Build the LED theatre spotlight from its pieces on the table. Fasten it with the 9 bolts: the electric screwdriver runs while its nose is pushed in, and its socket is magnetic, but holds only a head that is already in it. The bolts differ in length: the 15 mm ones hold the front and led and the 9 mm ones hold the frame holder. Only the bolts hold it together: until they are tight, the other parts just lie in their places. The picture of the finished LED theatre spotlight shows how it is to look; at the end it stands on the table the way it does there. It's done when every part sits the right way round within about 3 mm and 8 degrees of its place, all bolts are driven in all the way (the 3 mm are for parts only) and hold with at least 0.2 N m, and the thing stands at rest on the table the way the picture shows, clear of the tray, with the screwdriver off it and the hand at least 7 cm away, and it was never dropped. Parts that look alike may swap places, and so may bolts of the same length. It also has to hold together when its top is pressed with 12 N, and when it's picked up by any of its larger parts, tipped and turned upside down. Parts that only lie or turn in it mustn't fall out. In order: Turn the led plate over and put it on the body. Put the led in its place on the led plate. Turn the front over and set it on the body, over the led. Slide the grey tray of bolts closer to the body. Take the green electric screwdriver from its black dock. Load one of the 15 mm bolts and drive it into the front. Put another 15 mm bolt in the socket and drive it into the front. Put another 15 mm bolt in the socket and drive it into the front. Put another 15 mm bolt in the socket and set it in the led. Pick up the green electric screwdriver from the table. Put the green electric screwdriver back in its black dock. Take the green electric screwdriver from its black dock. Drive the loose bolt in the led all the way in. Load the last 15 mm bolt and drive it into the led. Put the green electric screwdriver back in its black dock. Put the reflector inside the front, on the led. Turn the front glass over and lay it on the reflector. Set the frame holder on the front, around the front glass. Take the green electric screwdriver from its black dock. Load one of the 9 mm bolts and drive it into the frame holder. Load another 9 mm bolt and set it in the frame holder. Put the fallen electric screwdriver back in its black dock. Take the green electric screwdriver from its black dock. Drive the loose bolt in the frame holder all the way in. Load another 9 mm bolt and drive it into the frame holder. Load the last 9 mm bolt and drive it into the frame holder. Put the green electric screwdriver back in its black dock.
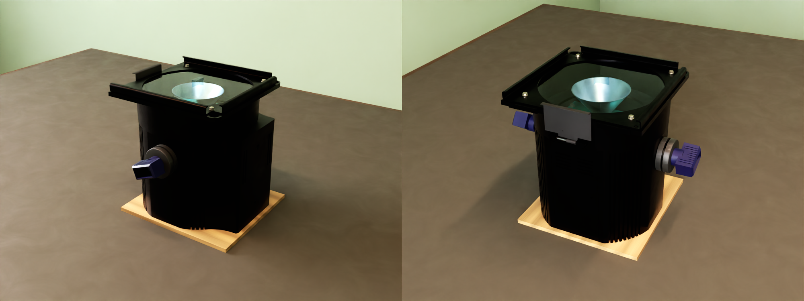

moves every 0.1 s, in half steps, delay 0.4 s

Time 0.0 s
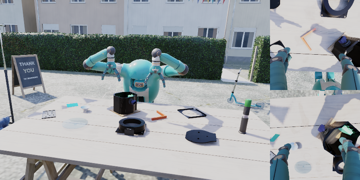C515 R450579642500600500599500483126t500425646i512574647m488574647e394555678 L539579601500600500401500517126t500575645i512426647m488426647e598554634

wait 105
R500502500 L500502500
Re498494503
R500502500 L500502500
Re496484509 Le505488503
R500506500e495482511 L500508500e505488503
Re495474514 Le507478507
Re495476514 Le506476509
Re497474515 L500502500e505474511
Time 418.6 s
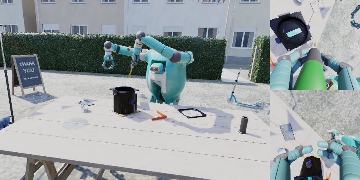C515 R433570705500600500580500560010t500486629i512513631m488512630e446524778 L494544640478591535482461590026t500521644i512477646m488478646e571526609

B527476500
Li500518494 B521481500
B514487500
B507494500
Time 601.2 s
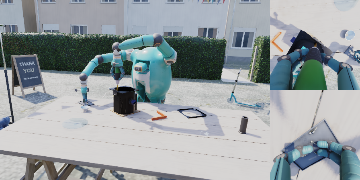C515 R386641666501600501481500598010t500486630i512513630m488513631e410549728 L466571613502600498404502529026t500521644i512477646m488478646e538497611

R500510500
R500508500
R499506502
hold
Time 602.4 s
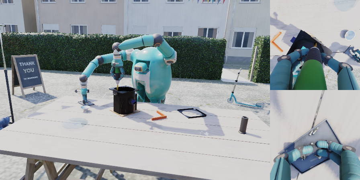C515 R386644666501600500481500598008t500487629i512512630m488512630e410551727 L467571613502600498404502529026t500521644i512477646m488478646e538497611

R500500500t500502500 L498498499
Ri500498500m500498500
Rt500502500i500498500
Rm500498500
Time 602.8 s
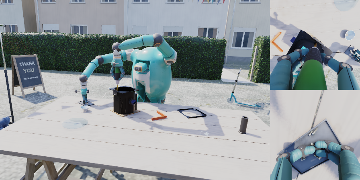C515 R385644666501600501481500598000t500492627i512509629m488509629e410551727 L466571613502600498404502529026t500521644i512477646m488478646e538497611

Rt500502500i500498500
hold
Rt500500501i500500501
R500502500
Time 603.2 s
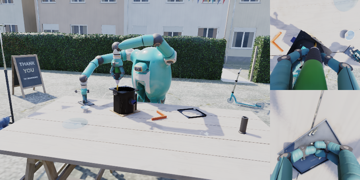C515 R386644666501600501481500598000t500494627i512507629m488507629e410551727 L466570612502600498404502529026t500521644i512477646m488478646e538497611

Rt500501500i500499500m500499500
hold
hold
hold
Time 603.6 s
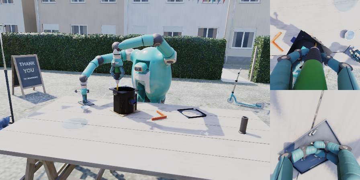C515 R385644666501600500481500598000t500495628i512505629m488506629e410551727 L466570613502600498404502529026t500521644i512477646m488478646e538497612

hold
hold
hold
hold
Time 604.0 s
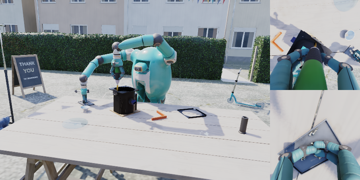C515 R385644666501600500481500598000t500495628i512505629m488506629e410551727 L466570613502600498404502529026t500521644i512477646m488478646e538497612

hold
hold
hold
hold
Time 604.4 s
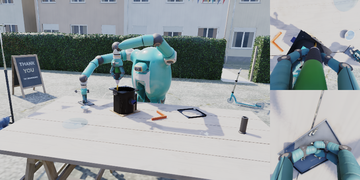C515 R385644666501600501481500598000t500495628i512505629m488505629e410551727 L466570613502600498404502529026t500521644i512477646m488478646e538497612

hold
hold
hold
hold
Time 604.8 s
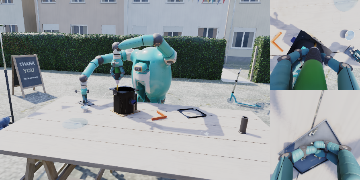C515 R385644666501600501481500598000t500495628i512505629m488505629e410551727 L466570613502600498404502529026t500521644i512477646m488478646e538497612

hold
hold
hold
hold
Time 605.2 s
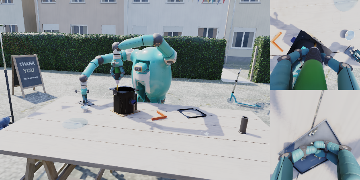C515 R385644666501600501481500598000t500495628i512505629m488505629e410551727 L466570613502600498404502529026t500521644i512477646m488478646e538497612

hold
hold
hold
hold
